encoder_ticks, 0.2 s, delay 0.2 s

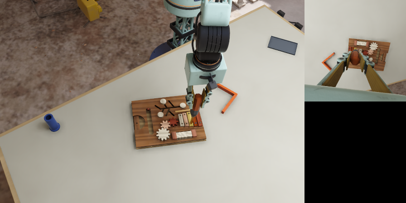R joints 36 52 96 -1 33 -8, 695 -487 215, 0 -1 -100, -46 -89 1, 33. Torso joints 295. Base. Camera 1098 -937 1103, -47 29 -83, 54 84 -1
2457,2639,3140,2036,2418,1955,33,295,0,0,2048

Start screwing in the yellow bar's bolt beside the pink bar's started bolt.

2456,2642,3141,2028,2416,1963,0,295,0,0,2048
